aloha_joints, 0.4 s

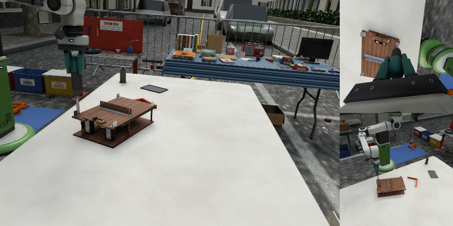R joints 105 83 -99 97 -100 82 76, 601 -378 1019, 1 -2 -100, -99 -13 -1, 32. Torso joints 545. Base. Camera 1051 -1332 1266, -9 93 -36, 99 13 7
[1.827, 1.441, -1.720, 1.698, -1.740, 1.429, 1.334, 0.34, 0.545, 0.000, 0.000, 0.000]

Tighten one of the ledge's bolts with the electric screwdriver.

[1.826, 1.444, -1.720, 1.699, -1.741, 1.433, 1.338, 0.00, 0.545, 0.000, 0.000, 0.000]
